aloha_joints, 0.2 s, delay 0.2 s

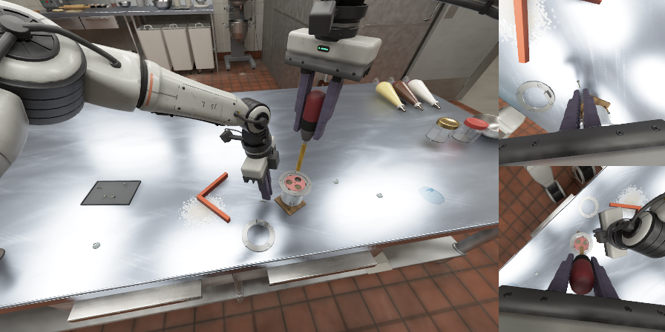R joints 116 26 -97 81 -67 99 -84, 491 -126 271, -1 0 -100, 65 76 0, 36. L joints 108 -2 -130 73 -48 53 125, 491 -53 43, -3 -18 -98, 94 -33 3, 7. Torso joints 287. Base. Head 0 45. Camera 151 0 499, 71 0 -71, 0 -100 0
[1.885, -0.032, -2.261, 1.270, -0.836, 0.917, 2.177, 0.06, 2.033, 0.450, -1.694, 1.411, -1.169, 1.719, -1.472, 0.28, 0.287, 0.000, 0.000, 0.000, -0.001, 0.786]

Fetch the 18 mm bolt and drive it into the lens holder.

[1.851, -0.067, -2.263, 1.225, -0.873, 0.957, 2.288, 0.07, 2.037, 0.449, -1.692, 1.407, -1.167, 1.724, -1.473, 0.20, 0.286, 0.000, 0.000, 0.000, 0.000, 0.786]
